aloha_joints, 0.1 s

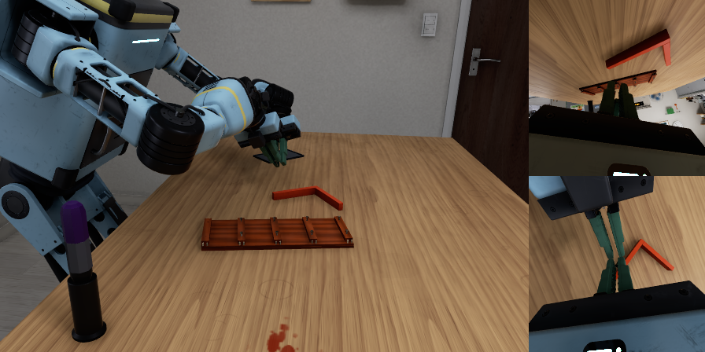R joints 86 26 -79 114 45 -70 2, 474 21 107, 38 43 -82, 93 -18 33, 6. L joints 66 36 -53 105 -102 60 119, 486 50 88, 11 -73 -68, 93 -18 33, 9. Torso joints 420. Base. Camera 581 -1079 431, -11 94 -32, 99 12 1
[1.146, 0.625, -0.927, 1.829, -1.785, 1.051, 2.080, 0.08, 1.505, 0.452, -1.377, 1.991, 0.788, -1.213, 0.028, 0.05, 0.420, 0.000, 0.000, 0.000]

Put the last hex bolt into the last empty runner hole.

[1.142, 0.695, -0.917, 1.876, -1.780, 1.058, 2.001, 0.09, 1.515, 0.510, -1.385, 2.044, 0.839, -1.229, 0.031, 0.00, 0.421, 0.000, 0.000, 0.000]
